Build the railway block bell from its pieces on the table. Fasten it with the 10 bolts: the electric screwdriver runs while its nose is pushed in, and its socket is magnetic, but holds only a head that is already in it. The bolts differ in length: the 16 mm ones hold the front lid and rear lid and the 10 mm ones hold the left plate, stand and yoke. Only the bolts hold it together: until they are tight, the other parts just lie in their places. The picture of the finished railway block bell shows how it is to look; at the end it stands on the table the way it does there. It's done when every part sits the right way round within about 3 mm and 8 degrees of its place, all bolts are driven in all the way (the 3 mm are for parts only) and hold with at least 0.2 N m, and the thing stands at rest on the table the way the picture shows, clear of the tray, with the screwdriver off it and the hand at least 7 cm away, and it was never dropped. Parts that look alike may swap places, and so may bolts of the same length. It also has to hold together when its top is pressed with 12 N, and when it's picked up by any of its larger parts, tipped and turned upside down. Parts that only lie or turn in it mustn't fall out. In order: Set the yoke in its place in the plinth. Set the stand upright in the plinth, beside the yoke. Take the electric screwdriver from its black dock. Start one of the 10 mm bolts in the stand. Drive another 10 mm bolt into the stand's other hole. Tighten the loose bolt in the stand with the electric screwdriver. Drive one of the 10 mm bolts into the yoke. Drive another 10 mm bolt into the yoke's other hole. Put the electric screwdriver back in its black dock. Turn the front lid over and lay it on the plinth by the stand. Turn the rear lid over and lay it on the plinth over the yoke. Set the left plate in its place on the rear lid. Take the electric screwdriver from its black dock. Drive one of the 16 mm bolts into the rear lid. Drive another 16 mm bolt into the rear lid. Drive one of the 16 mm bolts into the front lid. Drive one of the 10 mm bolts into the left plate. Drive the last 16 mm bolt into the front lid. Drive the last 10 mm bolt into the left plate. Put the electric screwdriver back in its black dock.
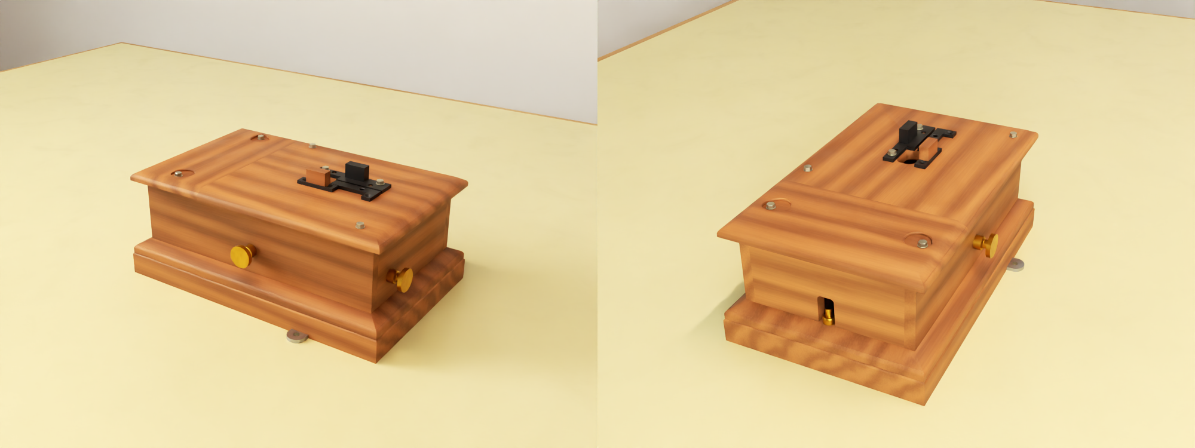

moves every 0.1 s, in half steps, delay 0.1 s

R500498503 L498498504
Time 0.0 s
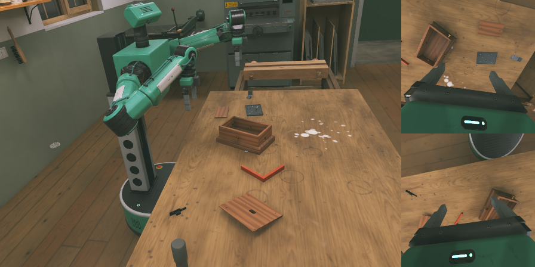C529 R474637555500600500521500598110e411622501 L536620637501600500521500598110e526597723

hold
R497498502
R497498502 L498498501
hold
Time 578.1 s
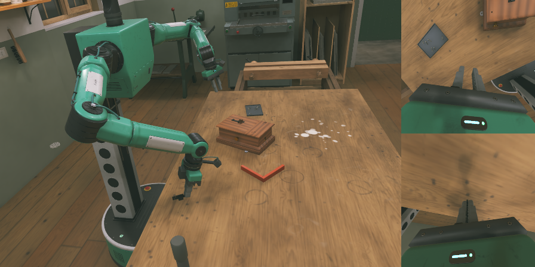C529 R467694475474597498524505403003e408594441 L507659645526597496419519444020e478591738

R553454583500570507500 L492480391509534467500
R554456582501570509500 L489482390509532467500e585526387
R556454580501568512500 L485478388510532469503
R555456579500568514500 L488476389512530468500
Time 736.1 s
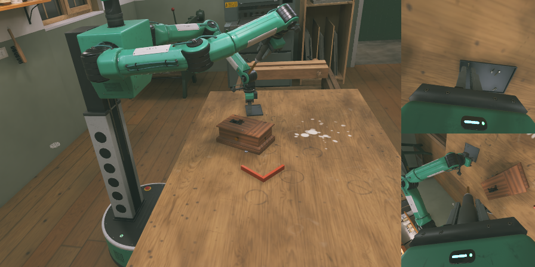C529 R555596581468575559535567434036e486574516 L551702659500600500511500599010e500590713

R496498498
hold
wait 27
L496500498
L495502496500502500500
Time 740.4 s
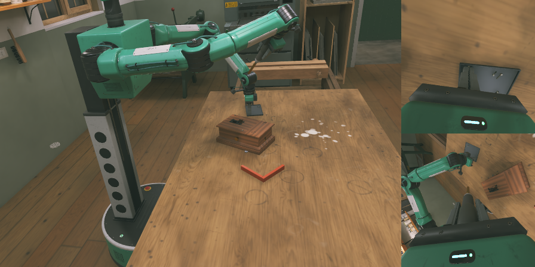C529 R555597581468574559535567434036e487574516 L550705659500600500512500599002e500592712

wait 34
R494500499 L497496500
R492508503 L496490498
R488522511 L497480495500496500500
R483534521502502499500 L494470492497490500500
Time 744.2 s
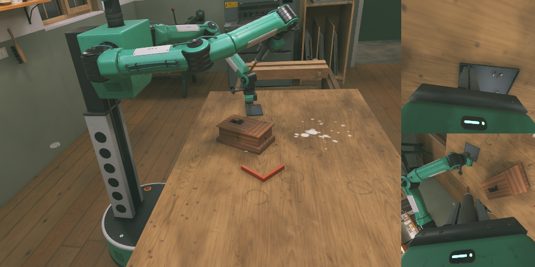C529 R555598582468574559535567434035e486575516 L550705659500600500512500599002e500591712

R479550527 L491462487493480497500
R477564530 L485456479488466496500e490480517
R474570536 L481454469482452495500
R472562537 L482456467479440495500
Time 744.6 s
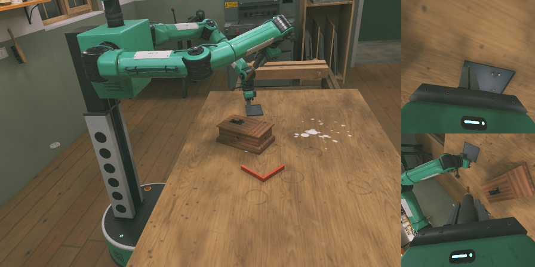C529 R552608588469574559534567434035e486581513 L549698656502600496498505600002e498588716

R476554532 L480458465477434499500
R482538523 L480454465476434500500
R487528516 L478454462474434501500
R491516511 L474456459472434505500e483492524
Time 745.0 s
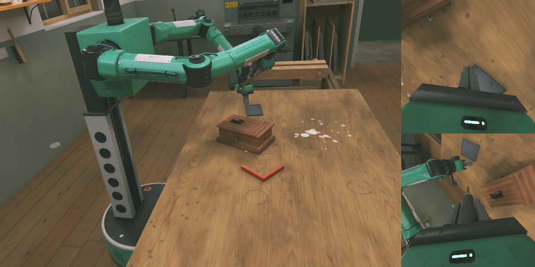C529 R548620595469574559534567434035e485588513 L545689649509598482455520587002e494585723

R495506506 L476456458470436506500
L479456459470436509500
L480452460469436512500
L478456464466438514500
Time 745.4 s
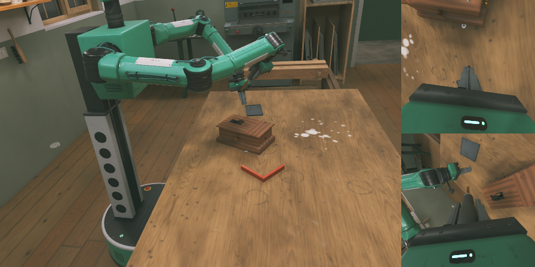C529 R547623596469574559534567434035e485591513 L541680641517593468421532552002e489584728

L479454463466440514500
L481454462464440518500
L480452460463442521500e485504513
L477452460463442524500
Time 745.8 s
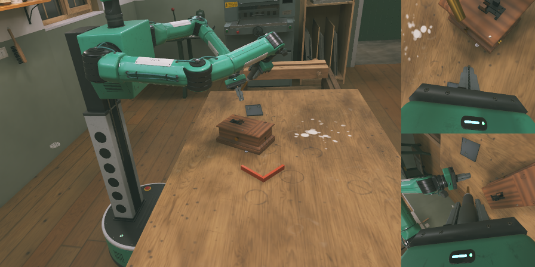C529 R547623596469574559534567434035e485591513 L537671633524586455404529505002e484585733

L476454463464448522500
L477462470468456520500
L481468477474466516500
L487478482484478511500
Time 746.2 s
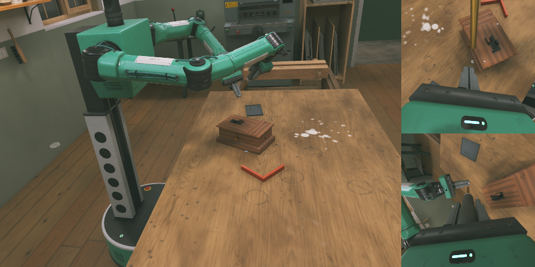C529 R547623596469574559534567434035e485590513 L533662626529577444407509464002e480587737

R496496498 L492486489490488507500
hold
hold
hold
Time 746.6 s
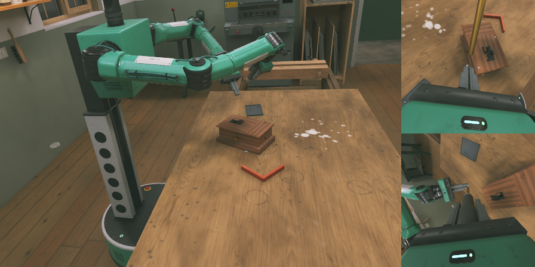C529 R547623596469574559534567434035e485590513 L532659624531574441412500453002e479588738

hold
hold
L498498497
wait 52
R496498498
R494504502
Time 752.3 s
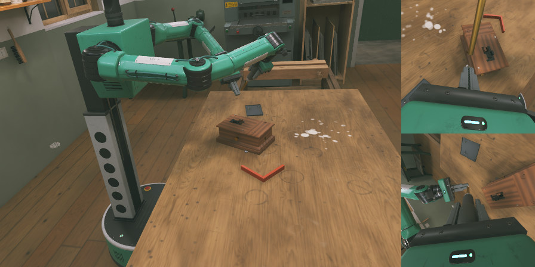C529 R547623596469574559534567434035e485590513 L532659624531574441411500454002e479588737

R492510506
R487514509
R485514510
R489512508
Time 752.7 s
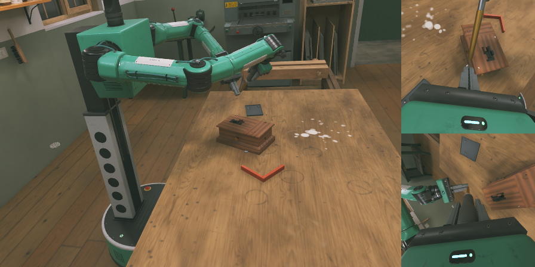C529 R545626598469574559534567434035e485592513 L532659624531574441411500454002e479588737

R492510506
R491506504 L497496500
R492502503
R494500502
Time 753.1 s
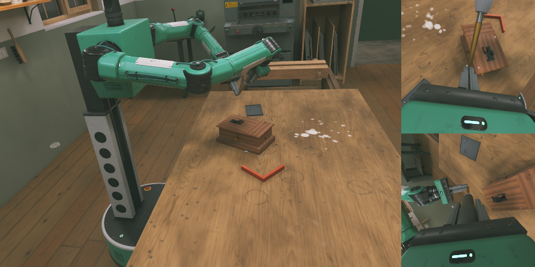C529 R544628600469574559534567434035e485593513 L532659624531574441411500454002e479588737

R497500502 L496498498
hold
R498498501
R496498501
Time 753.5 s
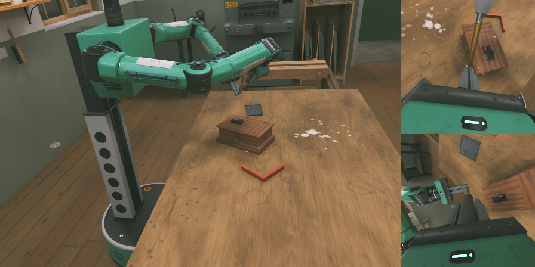C529 R544629600469574559534567434035e485594514 L532659624531575441411500453002e479588738

R493498500
hold
R496500498
R497500500
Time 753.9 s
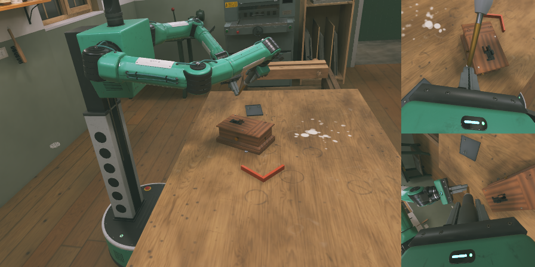C529 R544629600469574559534567434035e485594513 L532659624531575441411500454002e479588738

R498500501
R495498503
R493498505
R493500505
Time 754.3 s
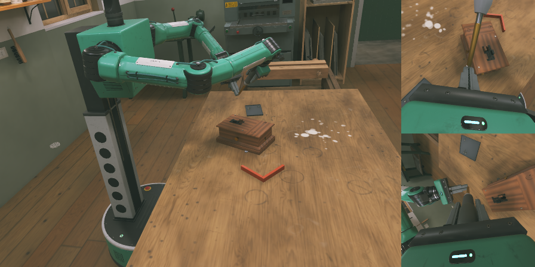C529 R544629600469574559534567434035e485594514 L532659624531575441411500453002e479588738

R492504506
R490508507
R491508509
hold
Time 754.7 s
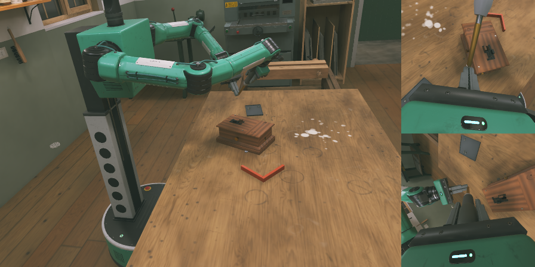C529 R544630601469574559535567434035e485594514 L532659625531575442411500453002e479588738

R493502505
R496496498
R500490493
R498490494
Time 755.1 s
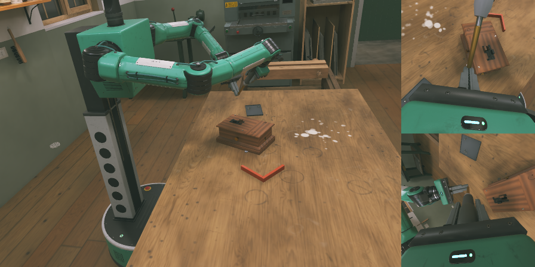C529 R544629601469574559534567434036e485594514 L532659624531575441411500454002e479588737

hold
hold
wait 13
L496498498500500500514
L496498498500500500510
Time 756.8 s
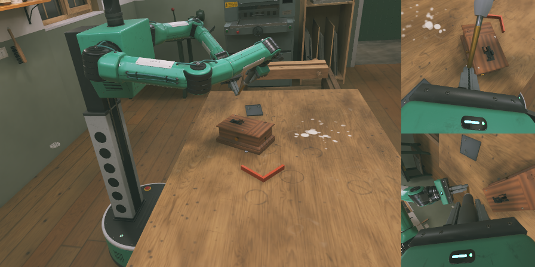C529 R544629601469574559534567434035e485594514 L532659624531574441411500454002e479588738

hold
hold
hold
hold
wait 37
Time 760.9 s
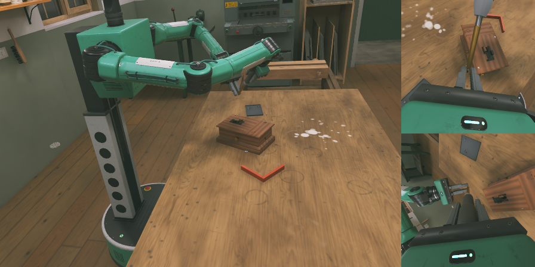C529 R544629601469574559534567434035e485594514 L532659624531574441411500454012e479588738

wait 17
R498494497
R500490493 L499498498
R504486488499500498500
R508484480495500496500 L497494500
R513486474487500492500 L492490503
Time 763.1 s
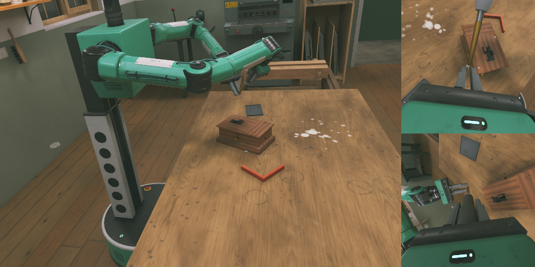C529 R545628599469575559535566434035e485593513 L532659624531574441411500454012e479588737

R520492466476500487500 L492488513501498502500
R529500461465500481500 L495494528505496504500
R532510455456500475500 L504508544510492510503e491486509
R536516453449500472500 L511526558514488517500
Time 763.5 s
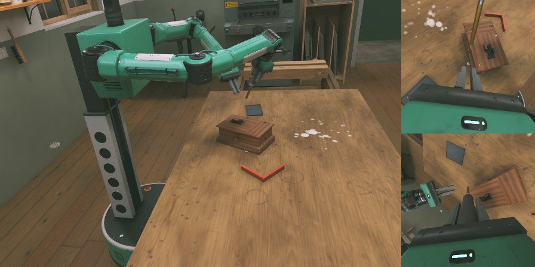C529 R550628592478588542541548422036e486586514 L531658628531576443412499452013e477587739

R534520452449500472500 L520544571519482523494
R531524457454500476500 L526560579524478527500
R523526467465500481500 L531568586528476529496
R514524475475498486500 L533572586532476529500e533502474
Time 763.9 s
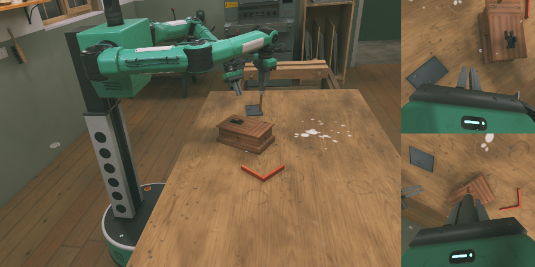C529 R557633584495599509546510412036e487577518 L536668644523588459420492440005e476586740

R507520485487498492500 L533570586531474527500
R501514492493500497500 L533564586533472526500
R499506498 L530562584533474523495
R496502501 L527564577530476518500
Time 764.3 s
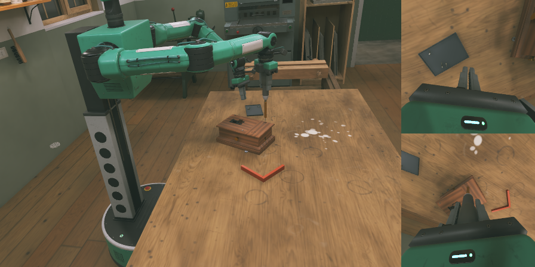C529 R560637581500600500547500412036e488577521 L544683662509598483435493424000e482587735

L520564564525480514500
L512560545520486511500e532520463
L506550525512492506500
L501538512506496501500
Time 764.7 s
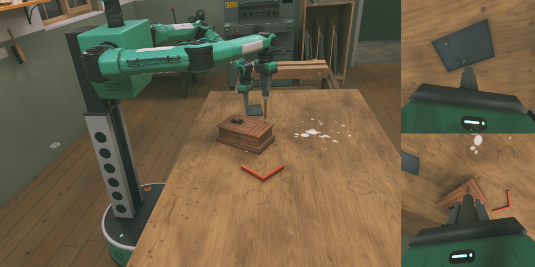C529 R560638581500600500547500412036e488577521 L548696674500600499445499416000e488591728

L498530504
L497520500
L497512500
L499506498
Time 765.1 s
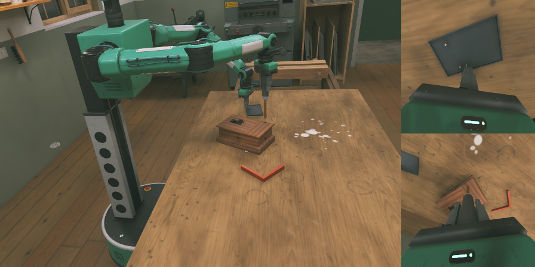C529 R559638581500600500547500412036e488577521 L548703675500600500446500416000e490594726

L500502497
L502498496
L505498497
L507498493
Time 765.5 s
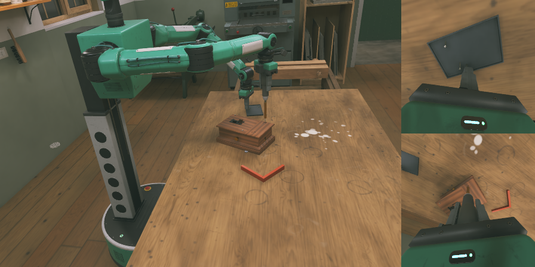C529 R559638581500600500547500412036e488577521 L549704675500600500446500416000e491595725

L509498491
L510496490
L511498492
L511498492
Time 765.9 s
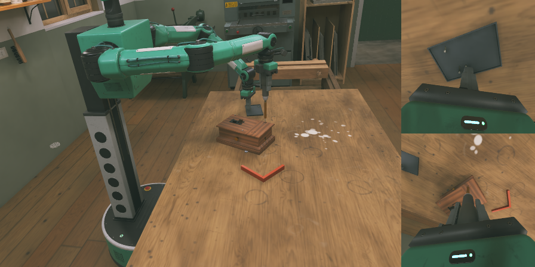C529 R559638581500600500547500412036e488577521 L552704673500600500446500416000e492595723

L512498489
L514498488
L512498489
L509498491
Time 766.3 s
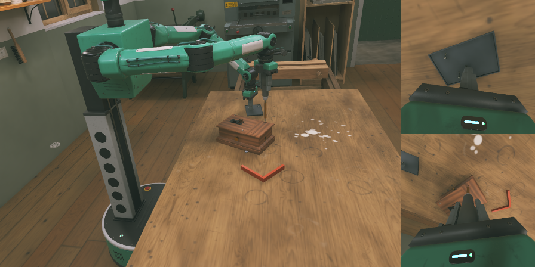C529 R559638581500600500547500412036e488577521 L555704672500600500446501416000e494596721

L507496493
L507494495
L502488499
L498484501
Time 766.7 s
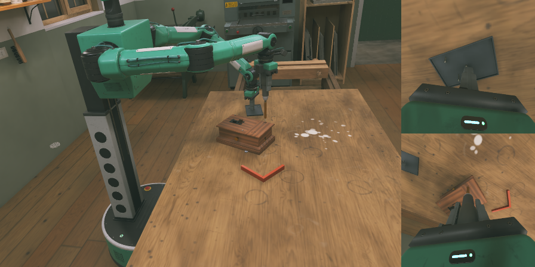C529 R560638581500600500547500412036e488577521 L557704671500600500446501416000e495597719

L497484502500500500514
L497488502500500500509
L497494502
L497500502
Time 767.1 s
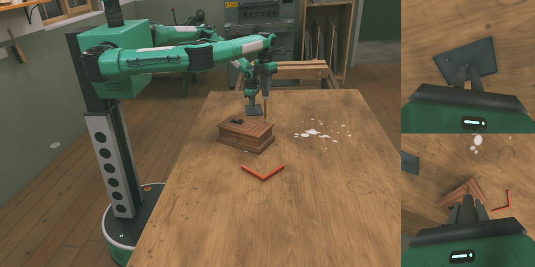C529 R559638581500600500547500412036e488577521 L557701671500600500446500416008e494595720

L498502501
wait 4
L497498500
hold
hold
hold
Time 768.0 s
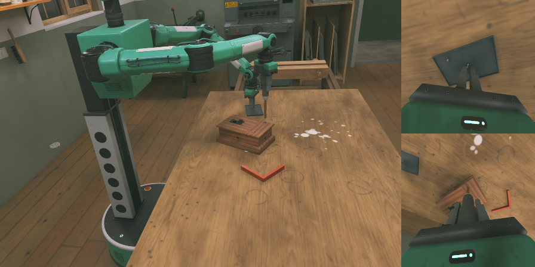C529 R559638581500600500547500412035e488577521 L557702672500600500446500416008e494596720

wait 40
R499500498
R499502498
R499504498
R499502498
R497502500
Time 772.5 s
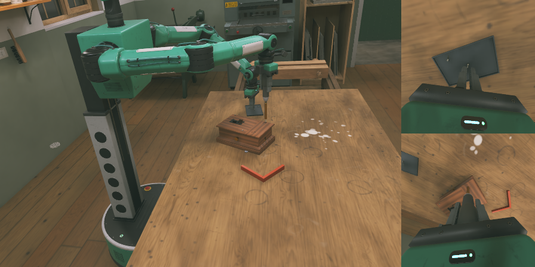C529 R560639581500600500547500412035e488578521 L557702672500600500446500416008e494596720

R497502500
R496502498
R496502498
R496502498
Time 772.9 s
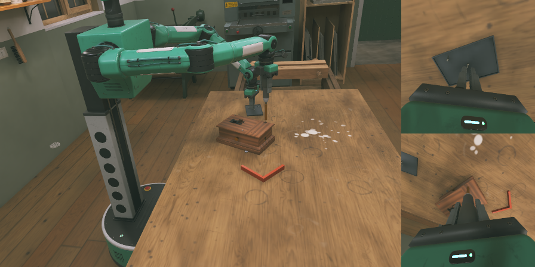C529 R560641581500600500547500412035e488578522 L557702672500600500446500416008e494596720

R497504500
R497506500
R496496498
hold
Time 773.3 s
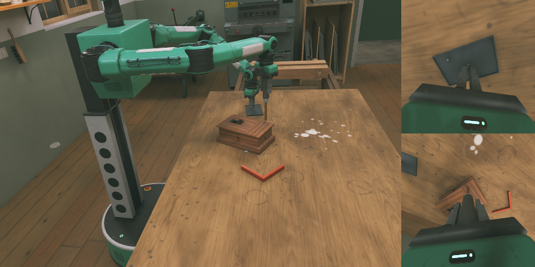C529 R560641582500600500547500412035e488579522 L557702672500600500446500416008e494596720

hold
hold
hold
hold
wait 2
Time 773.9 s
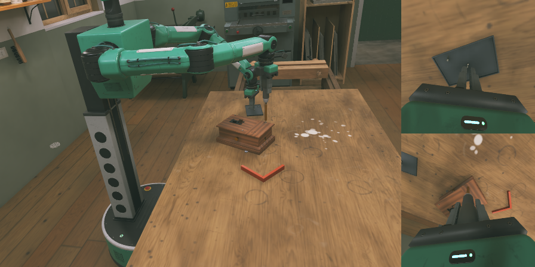C529 R560641581500600500547500412035e488579522 L557702672500600500446500416008e494596720

hold
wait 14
R494498499
hold
R494498499
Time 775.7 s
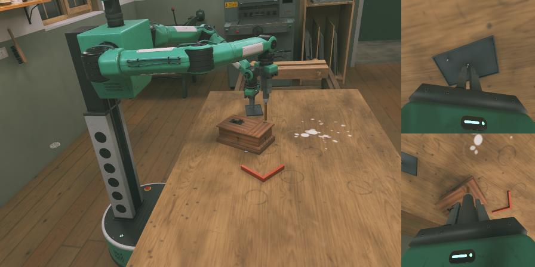C529 R560641581500600500547500412035e488579522 L557702672500600500446500416008e494596720

hold
R494498499
hold
R493496497
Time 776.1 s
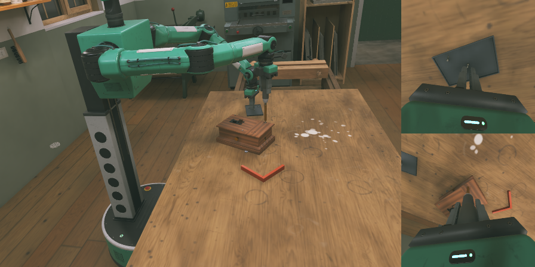C529 R560641582500600500547500412035e488579521 L557702672500600500446500416008e494596720

R496496498
R500498497
hold
hold
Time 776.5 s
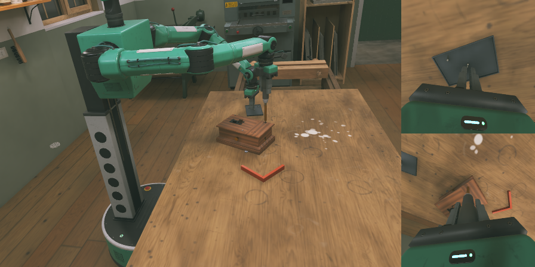C529 R560642581500600500547500412035e488579521 L557702672500600500446500416008e494596720

hold
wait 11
R496498498
R494500499
R496502501
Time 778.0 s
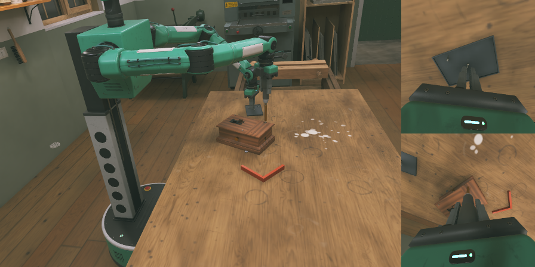C529 R560642581500600500547500412035e488579521 L557702672500600500446500416008e494596720

R497502500
R497502500
R496500498
R496498498
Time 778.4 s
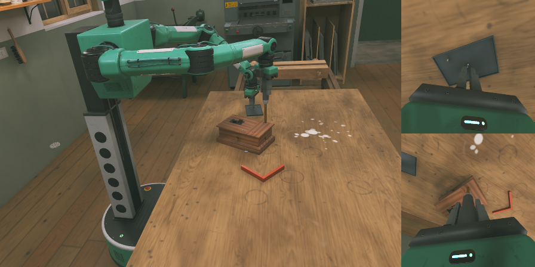C529 R560643582500600500547500412035e488580522 L557702672500600500446500416008e494596720

R498498497
hold
hold
R497496500
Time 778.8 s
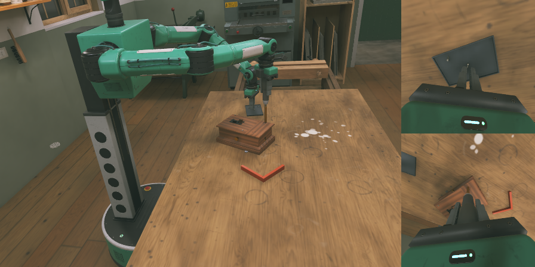C529 R560643581500600500547500412035e488580522 L557702672500600500446500416008e494596720

hold
hold
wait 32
R496498498
R494500499
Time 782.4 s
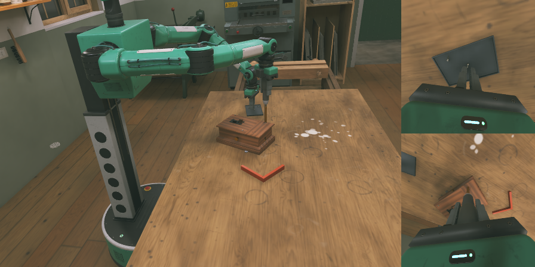C529 R560643581500600500547500412035e488580522 L557702672500600500446500416008e494596720

R496504498502500499500
R496506498
R499510498
R497512500
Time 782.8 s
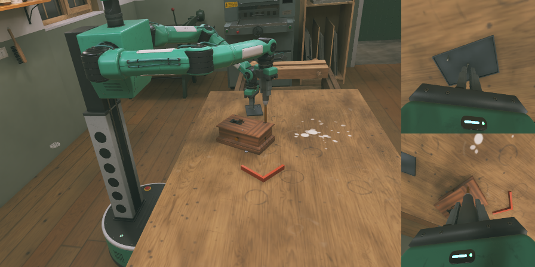C529 R560644581500600500547500412035e488580521 L557702672500600500446500416008e494596720

R497512500
hold
hold
hold
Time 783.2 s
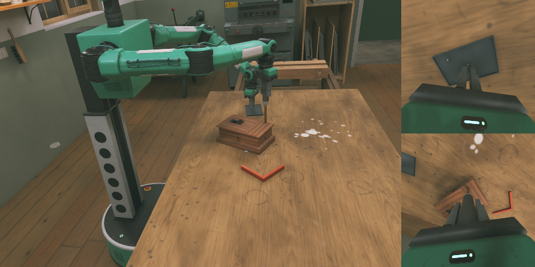C529 R560644581500600500547500412035e488581522 L556702672500600500446500416008e494596720

hold
hold
hold
hold
